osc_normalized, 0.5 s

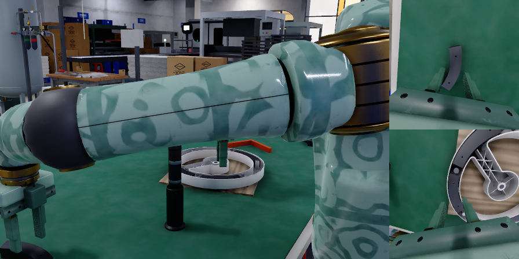R 459 -164 94, -1 -1 -100, 60 -80 0, 38. L 613 329 47, 0 0 -100, 13 -99 0, 43. Base. Camera 33 648 417, 52 -82 -25, -84 -54 1

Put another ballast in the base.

[0.000, 0.000, 0.000, 0.000, 0.000, 0.000, 0.31, 0.006, -0.002, -0.089, -0.001, 0.005, -0.013, 0.16, 0.000, 0.000, 0.000]
